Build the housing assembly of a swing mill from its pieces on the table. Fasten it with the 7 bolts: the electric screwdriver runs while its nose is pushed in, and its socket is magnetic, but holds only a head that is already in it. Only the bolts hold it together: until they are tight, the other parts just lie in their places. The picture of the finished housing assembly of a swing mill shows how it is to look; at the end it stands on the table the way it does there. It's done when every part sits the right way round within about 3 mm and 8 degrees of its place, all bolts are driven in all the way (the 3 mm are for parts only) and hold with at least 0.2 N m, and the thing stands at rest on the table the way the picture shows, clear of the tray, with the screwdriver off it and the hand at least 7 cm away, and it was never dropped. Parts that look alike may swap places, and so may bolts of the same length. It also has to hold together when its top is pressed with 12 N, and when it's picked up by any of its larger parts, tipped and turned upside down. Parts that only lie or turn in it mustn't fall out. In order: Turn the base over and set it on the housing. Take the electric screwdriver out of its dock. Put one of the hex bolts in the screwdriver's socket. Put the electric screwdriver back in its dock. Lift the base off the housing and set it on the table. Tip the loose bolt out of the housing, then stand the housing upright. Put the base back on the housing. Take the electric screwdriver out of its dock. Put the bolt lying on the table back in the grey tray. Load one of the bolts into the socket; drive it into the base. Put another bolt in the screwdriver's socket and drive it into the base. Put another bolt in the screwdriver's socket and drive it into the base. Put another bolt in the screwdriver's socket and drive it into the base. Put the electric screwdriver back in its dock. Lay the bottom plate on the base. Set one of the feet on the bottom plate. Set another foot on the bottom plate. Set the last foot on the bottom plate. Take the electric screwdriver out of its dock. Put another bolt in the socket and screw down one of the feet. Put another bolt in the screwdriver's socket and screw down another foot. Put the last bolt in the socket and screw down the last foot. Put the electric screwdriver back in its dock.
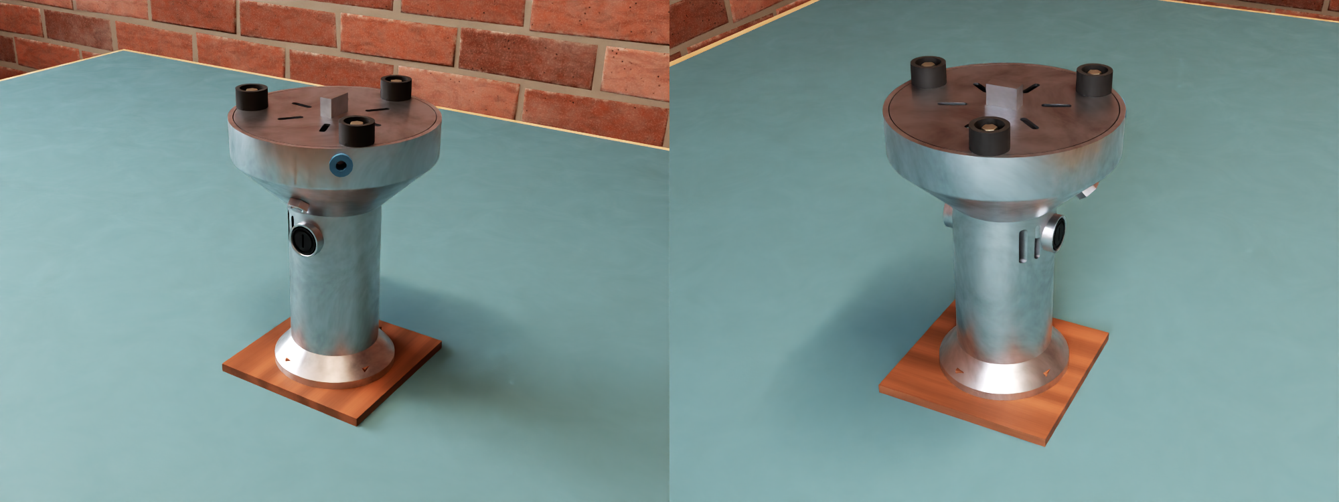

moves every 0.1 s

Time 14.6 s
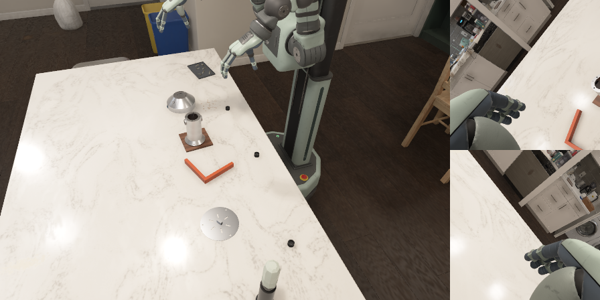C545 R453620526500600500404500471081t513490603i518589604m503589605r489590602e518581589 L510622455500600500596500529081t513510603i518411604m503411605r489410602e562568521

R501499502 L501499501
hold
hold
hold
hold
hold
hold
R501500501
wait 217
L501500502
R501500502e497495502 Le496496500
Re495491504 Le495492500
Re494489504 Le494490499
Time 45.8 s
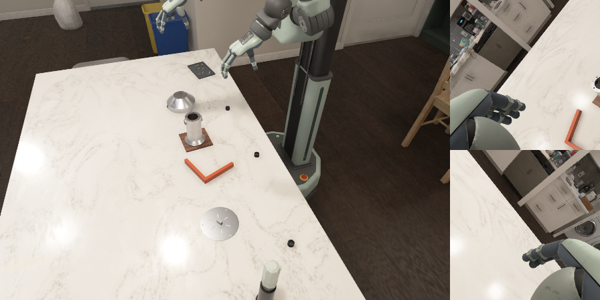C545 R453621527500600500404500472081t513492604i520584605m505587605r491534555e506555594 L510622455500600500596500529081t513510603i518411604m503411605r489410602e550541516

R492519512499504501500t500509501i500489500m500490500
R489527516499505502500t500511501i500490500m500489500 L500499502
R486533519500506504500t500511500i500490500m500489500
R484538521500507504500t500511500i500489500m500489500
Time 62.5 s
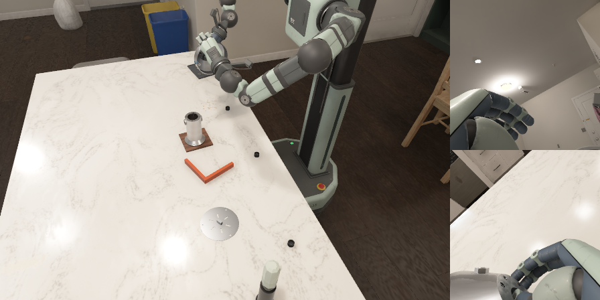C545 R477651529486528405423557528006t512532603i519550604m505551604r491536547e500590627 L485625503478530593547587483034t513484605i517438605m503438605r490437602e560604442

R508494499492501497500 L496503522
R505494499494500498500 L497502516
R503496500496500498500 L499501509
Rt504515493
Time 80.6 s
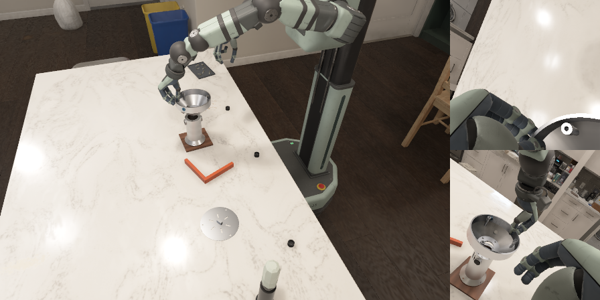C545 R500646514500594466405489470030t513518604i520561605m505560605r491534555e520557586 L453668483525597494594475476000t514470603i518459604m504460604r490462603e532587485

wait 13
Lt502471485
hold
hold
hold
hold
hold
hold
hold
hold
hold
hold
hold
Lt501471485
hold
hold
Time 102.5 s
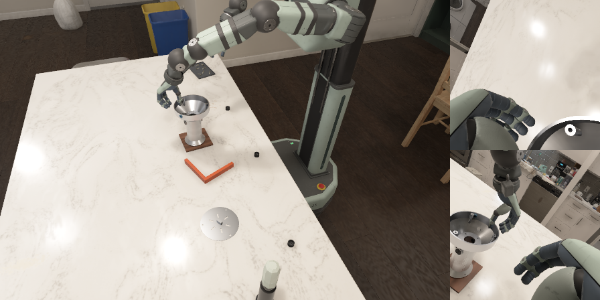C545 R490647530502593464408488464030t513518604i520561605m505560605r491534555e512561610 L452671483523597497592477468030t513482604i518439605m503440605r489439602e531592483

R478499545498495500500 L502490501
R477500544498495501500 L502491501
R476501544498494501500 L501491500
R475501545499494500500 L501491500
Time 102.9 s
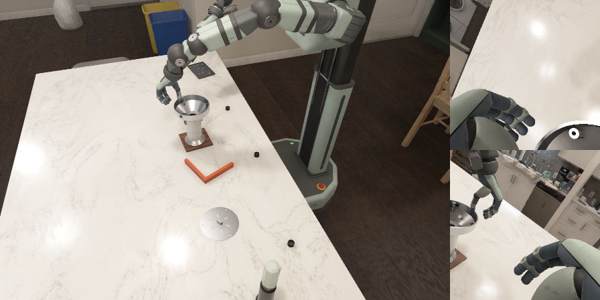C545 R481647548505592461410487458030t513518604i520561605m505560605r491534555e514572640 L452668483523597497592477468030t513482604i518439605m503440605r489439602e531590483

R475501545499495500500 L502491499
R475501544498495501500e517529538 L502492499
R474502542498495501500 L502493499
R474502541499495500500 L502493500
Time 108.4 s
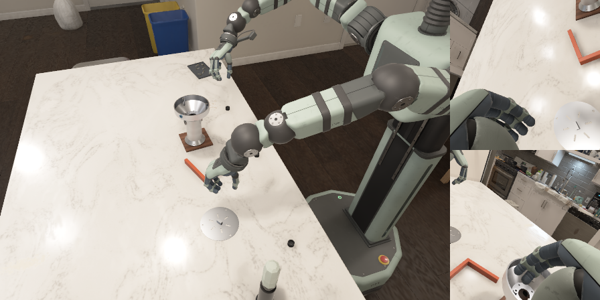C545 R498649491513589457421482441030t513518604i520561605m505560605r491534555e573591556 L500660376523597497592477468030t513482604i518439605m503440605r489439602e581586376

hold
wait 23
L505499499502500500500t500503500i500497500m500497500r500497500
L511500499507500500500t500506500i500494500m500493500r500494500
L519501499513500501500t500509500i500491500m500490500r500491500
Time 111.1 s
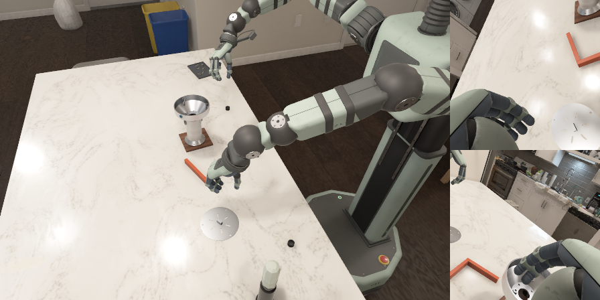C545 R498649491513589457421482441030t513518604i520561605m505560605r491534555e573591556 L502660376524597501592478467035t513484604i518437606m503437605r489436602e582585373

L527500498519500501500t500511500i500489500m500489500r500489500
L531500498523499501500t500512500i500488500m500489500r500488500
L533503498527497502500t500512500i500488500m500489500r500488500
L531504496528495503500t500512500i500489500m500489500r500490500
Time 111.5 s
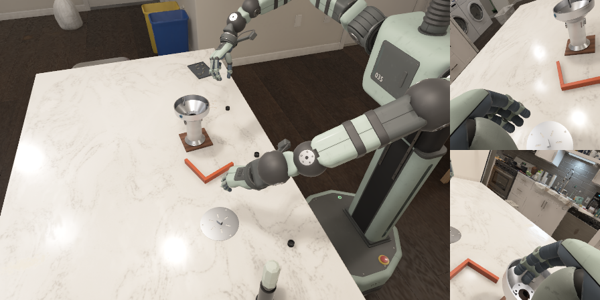C545 R498649491513589457421482441030t513518604i520561605m505560605r491534555e573591556 L514661377521592534593492464062t513497605i518423606m503423606r489422602e592584355

L529504494528492503500t500511499i500490499m500489500r500492500
L526503491527490503500r500493500
L524504488526488504500
L522506485525486505500
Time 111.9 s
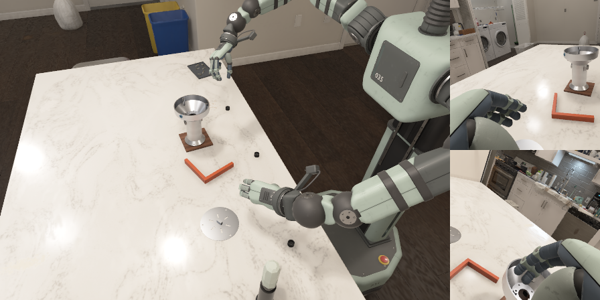C545 R498649491513589457421482441030t513518604i520561605m505560605r491534555e573591556 L525662374508571570597510479081t513508604i518413605m503413606r489413602e606595337

L520508481525484505500t500501500
L518507479523483505500
L517507476521481505500
L515507474519480505500
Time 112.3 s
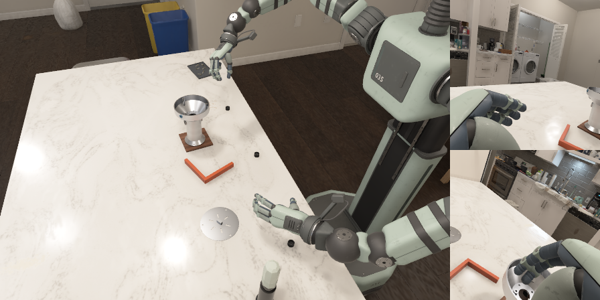C545 R498649491513589457421482441030t513518604i520561605m505560605r491534555e573591556 L532664366481542589597520511081t513509604i518413605m503413606r489412602e620610328

L514507472518478506500
L514507469517477506500
L513508466516476506500
L512508463514476507500
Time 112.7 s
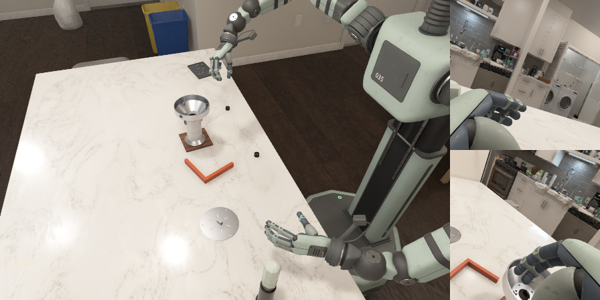C545 R498649491513589457421482441030t513518604i520561605m505560605r491534555e573591556 L536667351448516584585521549081t513509604i518413605m503413606r489412602e630622326

L512509463512475507500
L512509461511474507500
L511509459509474508500
L509509459507475508500
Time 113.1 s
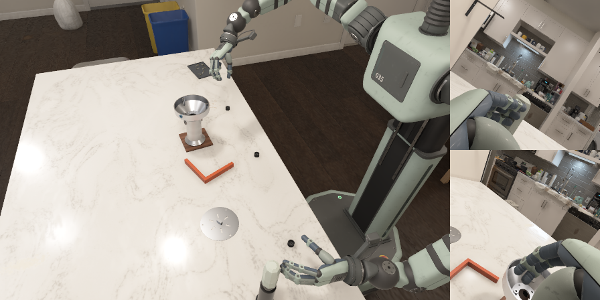C545 R498649491513589457421482441030t513518604i520561605m505560605r491534555e573591556 L540670335422498562561518577081t513509604i518413605m503413606r489412602e633632328

L506509463505477507500
L499507473503482506500
L490503486502489504500
L485499497501494502500
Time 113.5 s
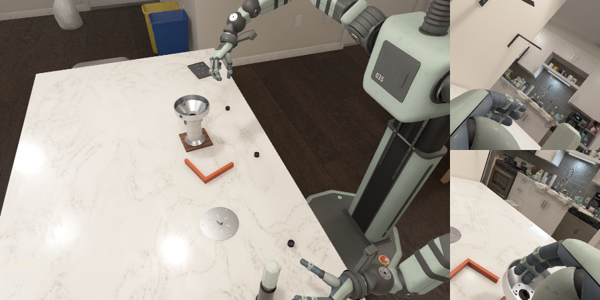C545 R498649491513589457421482441030t513518604i520561605m505560605r491534555e573591556 L541673319408486535533517593081t513509604i518413605m503413606r489412602e630640332

L486498504
L490498505
L496499503
hold
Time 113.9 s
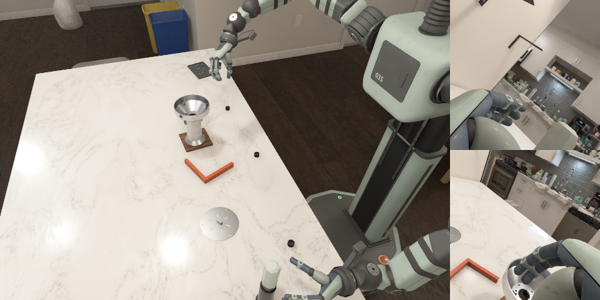C545 R498649491513589457421482441030t513518604i520561605m505560605r491534555e573591556 L535673320406485532529517594081t513509604i518413605m503413606r489412602e627641334

hold
hold
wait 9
L499499501
L492498503
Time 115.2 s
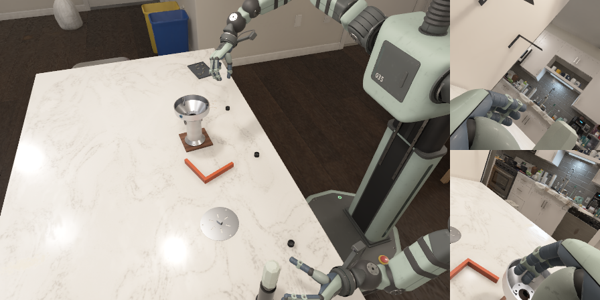C545 R498649491513589457421482441030t513518604i520561605m505560605r491534555e573591556 L535673320406485532530517594081t513509604i518413605m503413606r489412602e627641334

L485497506i500501500r500501500
L480496508t500499500m500501499
L477495509t500498501i500502501m500502500r500502500
L476494509
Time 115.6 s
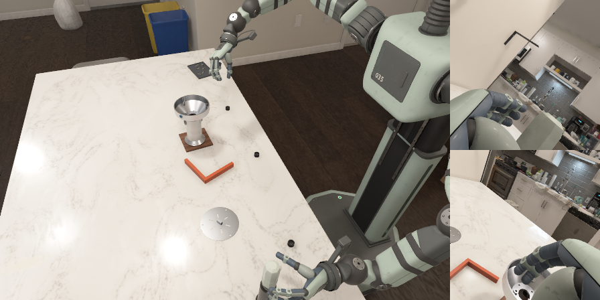C545 R498649491513589457421482441030t513518604i520561605m505560605r491534555e573591556 L526671323407485532530517594081t513508604i518414605m503414605r489413602e622642336

L477495508t500496500i500505500m500502500r500502500
L480496508t500496500i500504500m500505500r500505500
L484497507i500503500
L489498504i500503500m500505500r500505500
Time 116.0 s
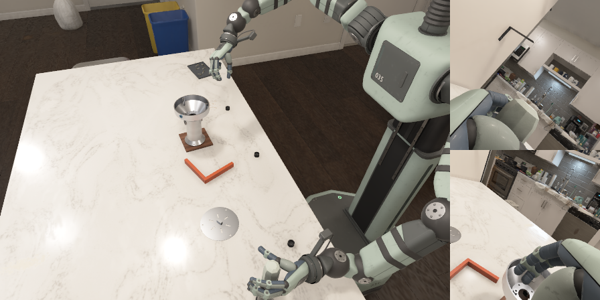C545 R498649491513589457421482441030t513518604i520561605m505560605r491534555e573591556 L517670327407485532530517594074t513505604i518419606m503418605r489418602e616643339

L493499503
Lm500502500
Lt500499499
Lt500499500m500501500
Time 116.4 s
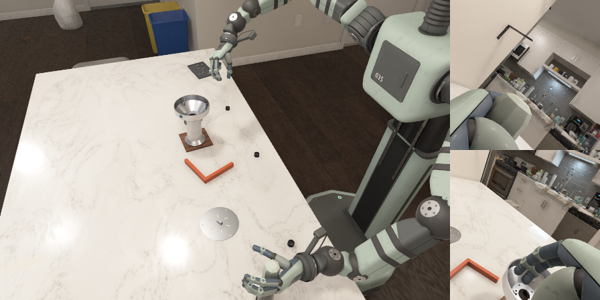C545 R498649491513589457421482441030t513518604i520561605m505560605r491534555e573591556 L514670327407485532530517594069t513503605i518422606m503421605r489420602e614643340

Lt500489501i500505500m500504500
Lt500481501i499511500m500506500
Lt500484501m500506500
Lt504481499i500521495m500510499r500503500
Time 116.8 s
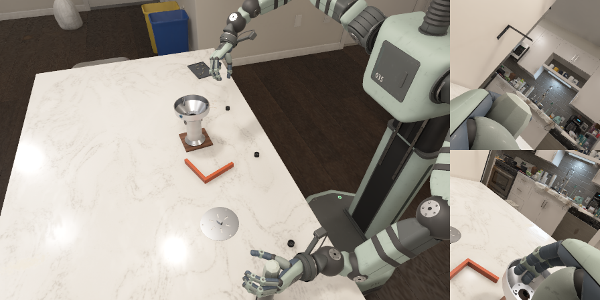C545 R498649491513589457421482441030t513518604i520561605m505560605r491534555e573591556 L514670327407485532530517594044t513486606i517432606m503427605r489421602e614643340

Lt509477495i500535476m501529486r500519496
Lt511468487i500533456m501538466r502546475
Lt511473485i500517455m501531457r502545455
L501499500t507481488i500502472m500514465r502527455
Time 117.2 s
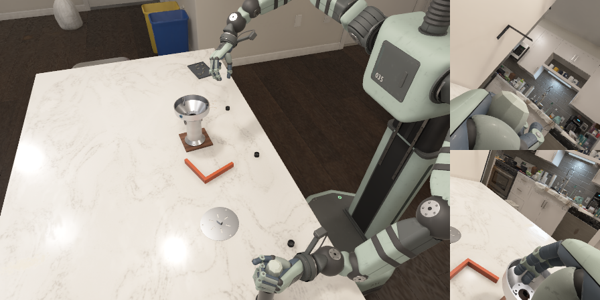C545 R498649491513589457421482441030t513518604i520561605m505560605r491534555e573591556 L514670328407485532530517594000t525457595i517467570m504466570r491468571e614643340

Lt504490491i500498482
Lt503490492i500497483m500500486r500500484
Lt502490492i500496483m500499486r500499484
Lt501490492i500495482m501499485r500498482
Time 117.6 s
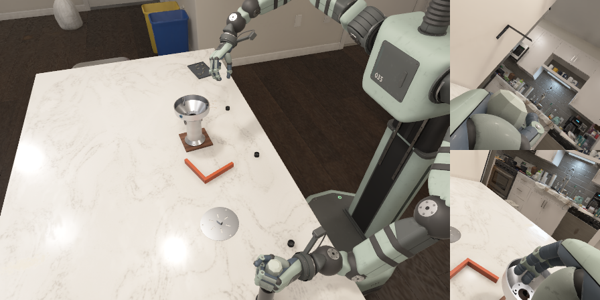C545 R498649491513589457421482441030t513518604i520561605m505560605r491534555e573591556 L514670328407484532530517594000t529452589i517467567m504468567r492471565e614644341

L503499498t500489492i500494481m501498484r500497481
L501495499i500494480m500497483r500496480e503499497
L500490498t500490494i501492481m500497483r500495481
L500480497t500490494m500496482r500492480
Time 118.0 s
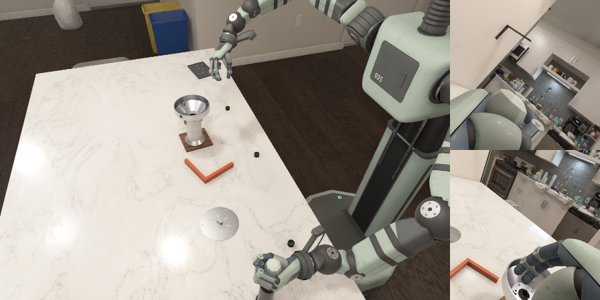C545 R498649491513589457421482441030t513518604i520561605m505560605r491534555e573591556 L513667328407484532529517594000t529450587i517468566m504468565r492472562e614643341

L500471497t500489493i501492481m500495482r500493481
L499468499i501492480m501495482r500492480
L498467500t499488493m501495481r500492479
L499467500t499488493i501494481r500491481
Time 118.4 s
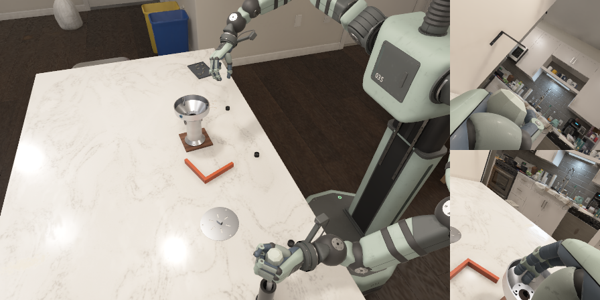C545 R498649491513589457421483441030t513518604i520561605m505560605r491534555e573591556 L512654327407484532529517594000t529449587i517468566m505469564r492472561e617634334

L500467501t499487493i500495480m500495481r500492479
L502469501r499491480
L503472501t498486492m500495480r499492478
L503478500t498485491r499492479
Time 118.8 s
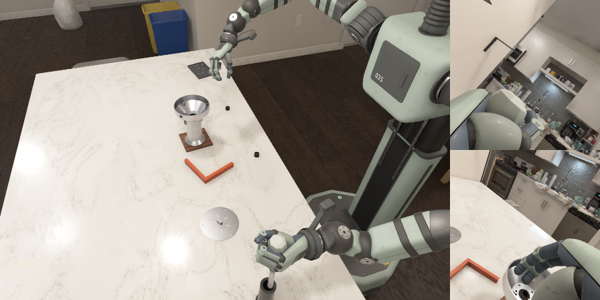C545 R498649491513589457421482441030t513518604i520561605m505560605r491534555e573591556 L512641327407484532529517594000t529450588i517468565m504469564r492472561e621626330

L502482500i501495479m501495479r500492478
L501490501
Li501495478r500491477
Lm501495478r500491478
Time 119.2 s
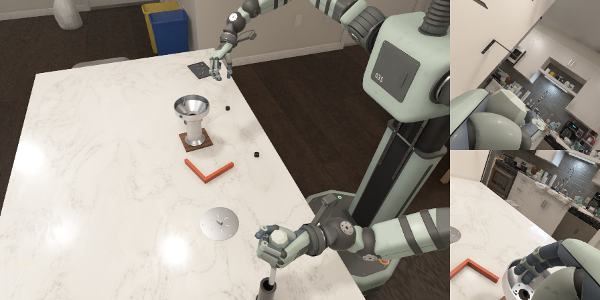C545 R498649491513589457421482441030t513518604i520561605m505560605r491534555e573591556 L512638327407485532529517594000t529450588i517469565m505470564r492473560e622623329

Li500495477
Li500495478r500491477
Li500495477
Lm501494478r500491478
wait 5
Lt498485489
hold
Lt498485490
hold
hold
Lt498486491
hold
hold
Lt499486492
hold
Lm500494478
Lt498486491
hold
hold
hold
hold
Li500494478m501494478
Li500494477
Lt498486492i500494478
Li500494477
Li500494478
Li500494477
Li500494478
Li500494477
Li500494478
Li500494477
Li500494478
Li500494477
Li500494478
Lt498486491i500494477
Li500494478
Li500494477
Li500494478
Li500495477
hold
hold
hold
hold
Li501494478
Li501495477
Li501494478
Li500494477
Li500494478
Li500494477
Li500494478r499491478
Li500494477
Li500494478
Li500494477
hold
hold
hold
hold
Li501494478r500490478
Rt500499501i500502501m500499500 Li501495477m501494478
Rt500492502i498510502m499489493
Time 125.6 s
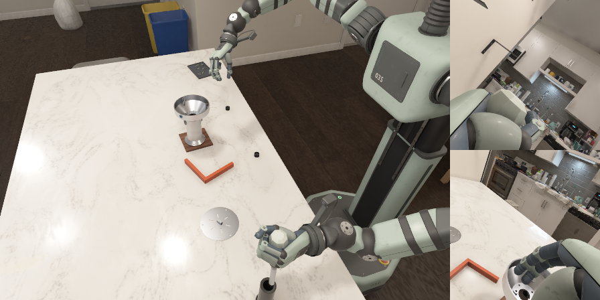C545 R498649491513589457421482441031t513518604i520561606m505560605r491534555e573591556 L512638327407484532530517594000t529450589i517469565m505470563r492474560e622623329

Rt500482501i497520501m499479479
Rt500476499i495523498m500480467 Li500494478
Rt500479497i495519496m501487469
Ri498510497m500497480
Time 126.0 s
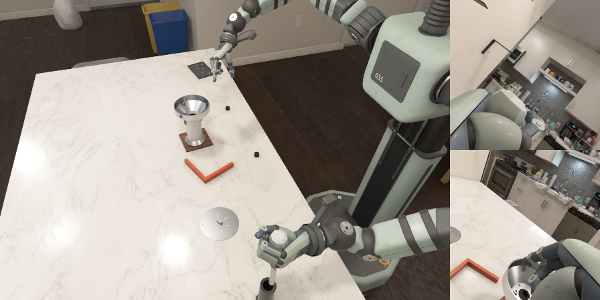C545 R498649491513589457421482441053t512495605i515585605m504538574r491534555e573591556 L512638327407484532530517594000t529450589i517469565m505470563r492474560e622623329

Ri497504498m501498491 Li500494477
Rm500499495
Rm500499496
hold
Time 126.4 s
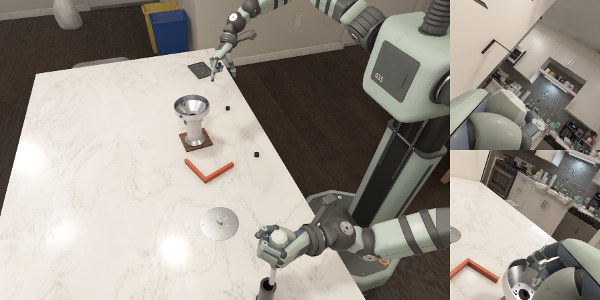C545 R498649491513589457421482441060t512490603i513588603m505536563r491534555e573591556 L512638327407484532530517594000t529450589i517469565m505470563r492474560e622623329

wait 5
Lr500490478
hold
Li501494478
Li501494477
Li501494478
Li500494477
Li500494478
Li500494477
hold
R503501502501502500500t500508501i500491500
R506506504502506499500t500511497i500487494
R510512507503511499500t500514492i500485490 L502497500
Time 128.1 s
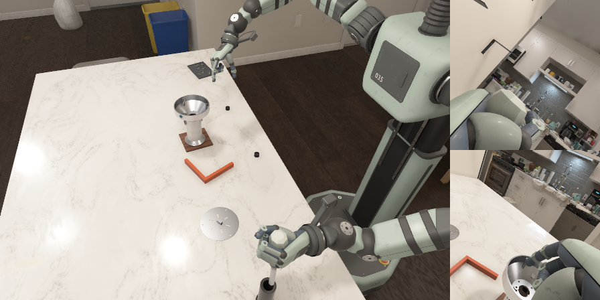C545 R499651492512590458419484444050t512496604i513580603m505536562r491534555e574592557 L512638327407484532530517594000t529450589i517469565m505470563r492473560e622623329

R513518511505516498500t500512488i500488488 L502496500
R515523514507520497500t501511490i501490493 Lt499487492
R517527515508524497500t501510494i501490497
R517529515509526497500t501511497i501490499 L501498501
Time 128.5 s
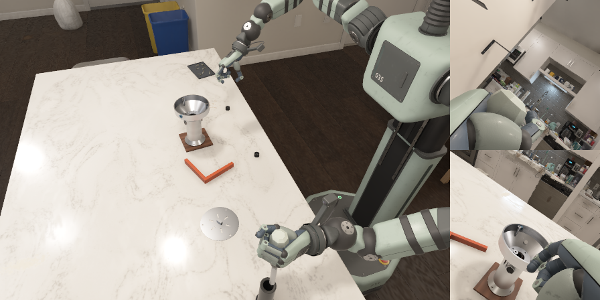C545 R504661498503593464405492470028t513511592i513565592m505536562r491534555e581597562 L513637327407484532530517594000t530450589i517469565m505470563r492474560e622623329

R517529516509525496500t501509499i501490500 L501497501
R518529516509525496500t501510499i501489500 L501497501i501494478
R518528516509526497500t501508500i501495500 L501496501
R518528516510526497500i501495500 Li500494477
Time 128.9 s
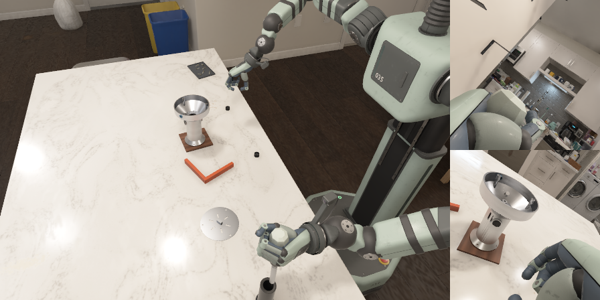C545 R511675505497597477400499508011t514522591i515554592m505536562r491534555e579597561 L512637327407484532530517594000t530450589i517469565m505470563r492474560e622622328

R518530516510526496500t500505500 L501497500i500494478
R518531515509526496500t500498499i501495498 Li500494477
R517530514508525497500t500506496i502488494m501500498r500500498 L501497500
R516527513508524497500t501513492i503483490m501500497e459505453 Li500494478
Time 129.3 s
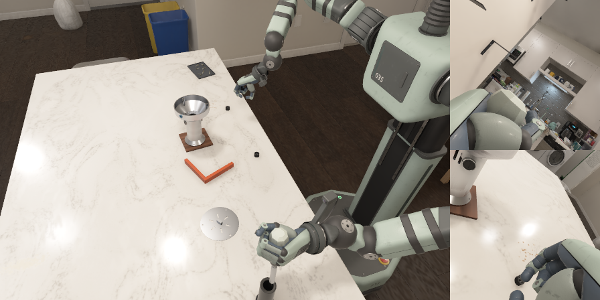C545 R519689512497600493411501546005t515525590i516548590m505536562r491534555e562590545 L512636327407485532530517594000t530450589i517469565m505470563r492474560e623622328

R514524511507521498500t502516492i503486491r500500497
R512521511506519498500t500497503i498509505m500500502r500500501 L502497502i500494477
R510516510505516498500t500496504m500500502r500500502 Li500494478
R509512508504512498500 L502497501i500494477
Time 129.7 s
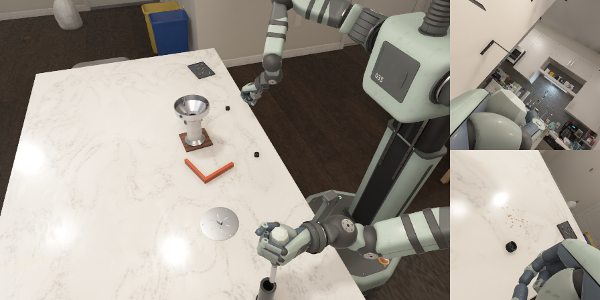C545 R524698517500600503426498567000t515531588i516544588m506536561r491534554e551596529 L512636327407484532530517594000t530450589i517469565m505470563r492474560e623622328

R507509506503509499500m500501501
R505506505502506500500 Li501494478
hold
Li501494477
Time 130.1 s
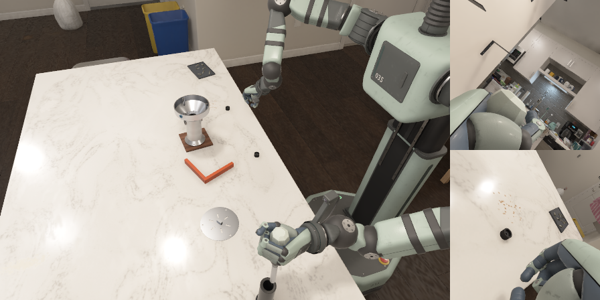C545 R526701519502600507434496575004t515528590i515551592m506537562r491534555e548598525 L513636327407484532530517594000t530450589i517469565m505470563r492474560e623622328

Li500494478
Li500494477
hold
Li500494478
B501496500
Li500494477 B503488500
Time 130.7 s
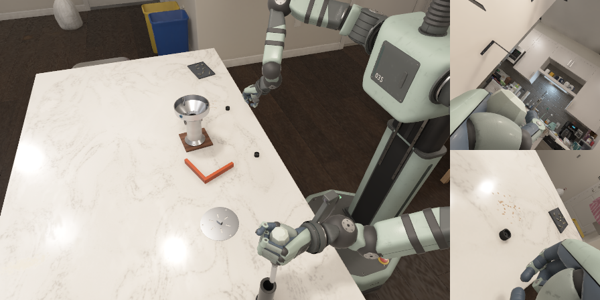C545 R526701520502600507434496575004t515528590i515551592m506537562r491534555e548598525 L512636328407484532530517594000t530450589i517469565m505470563r492474560e623622329

Li500494478m500494478 B505479500
L499497505499500499500i500494477 B506472500
L499497505i500494478 B508464500
Li500494477 B510457500
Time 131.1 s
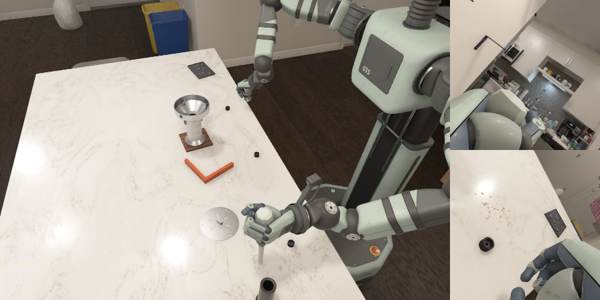C545 R518701533502600507434496575004t515528590i515551592m506537562r491534555e542598536 L505636341407485532530517594000t530450589i516469565m504470563r492474560e616622339

Lt499487492i501494478 B512451500
Li501494477 B513446500
Li501494478 B513442500
Li500494477m501494478 B514438500
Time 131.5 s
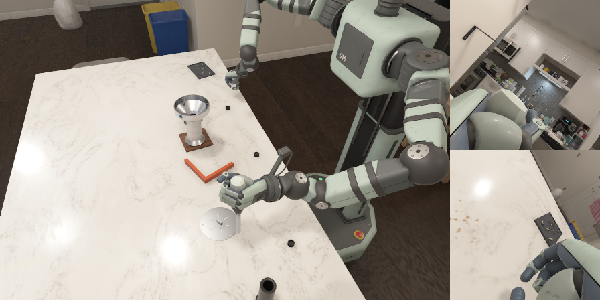C545 R505701554502600507434496575004t515528590i515551592m506537562r491534555e530598557 L492636362407485532530517594000t530450588i517469565m504470563r492474560e604622360

Li500494478 B515435500
Li500494477 B516434500
Li500494478 B516434500
Li500494477r499491478 B515434500
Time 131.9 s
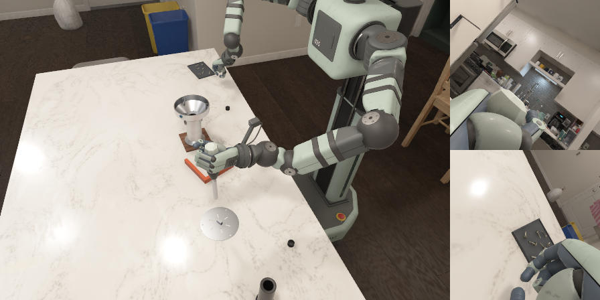C545 R490701581502600507434496575004t515528590i515551592m506537562r491534555e514598583 L477636389407485532530517594000t530450588i517469565m505470563r492474560e589622386

Li500494478 B515435500
Li500494477 B514438500
Li500494478 B513443500
Li500494477 B512448500
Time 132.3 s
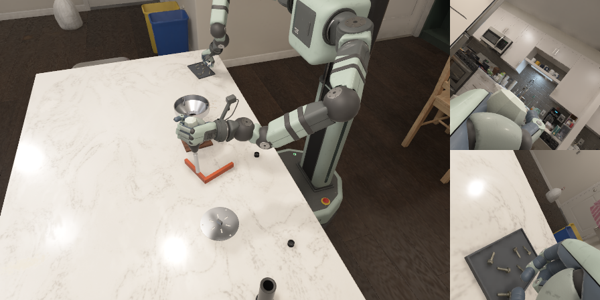C545 R476701605502600506434496575004t515528590i515551592m506537562r491534555e500598607 L463635413407485532530517594000t530450588i516469565m505470563r492474560e575622411

R502498498500500500500 Li501494478 B512452500
Li501494477 B510458500
Li501494478 B508465500
Li500494477 B506474500
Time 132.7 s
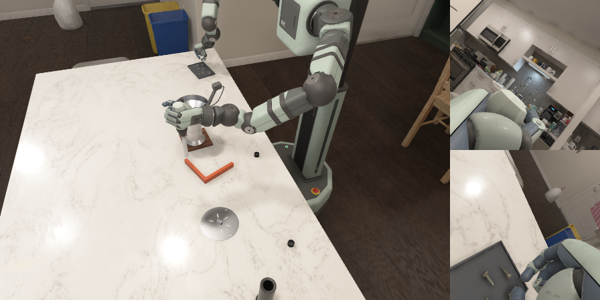C545 R467702621502600506434497575004t515528590i515551592m506537562r491534555e491598625 L454636429407485532530517594000t530450588i517469565m505470563r492474560e565622428

Li500494478 B504482500
Lt498487492i500494477 B502489500
Li500494478r500490478
Li500494477
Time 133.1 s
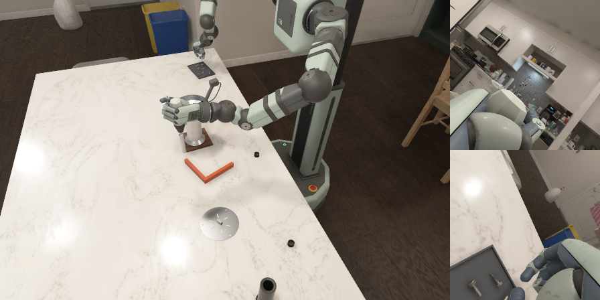C545 R465701624502600506434497575004t515528590i515551592m506537562r491534555e488598629 L452636432407485532529517594000t530450588i517469565m505470563r492474560e563622433

Li500494478
Li500494477
Li500494478
Li500494477
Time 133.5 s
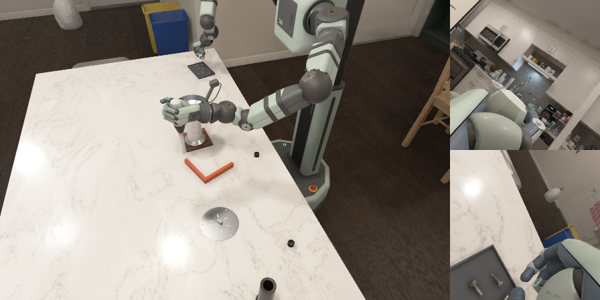C545 R465701623502600506434496575004t515528590i515551592m506537562r491534555e488598629 L452636431407485532530517594000t530450588i516469565m505470563r492474560e563622433

Li501494478
Li501494477
Li501494478
Li500494477
Li500494478
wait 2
